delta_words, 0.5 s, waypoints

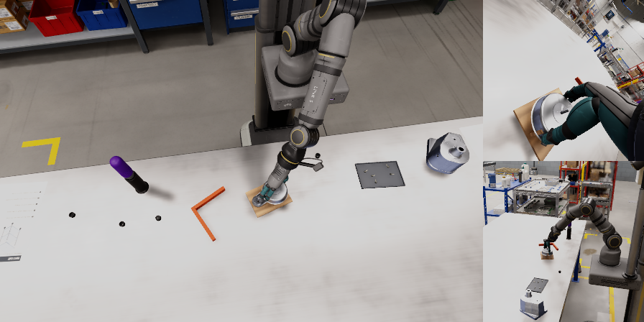R 75 804 310, 0 100 1, -74 0 -67, 71, tips 12 -2 105, 18 82 106, 3 82 105. Base. Camera 870, -4 89 46, 100 4 0

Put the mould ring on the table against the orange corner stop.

R left 5 up 15 near 8 cw 20 close 15t503547493i499468498m500485499 B500500500
